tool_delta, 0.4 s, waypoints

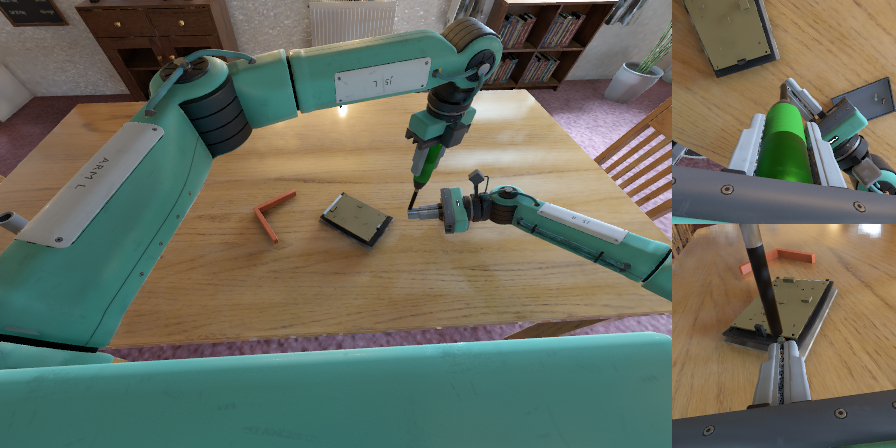R 198 528 412, -95 30 11, 12 0 99, 2. L 186 366 413, 0 100 0, 88 0 47, 35. Base. Head -3 54. Camera 585, 0 81 58, 100 0 0

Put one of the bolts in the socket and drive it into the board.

R500500500500500500498 L499500507500500500465
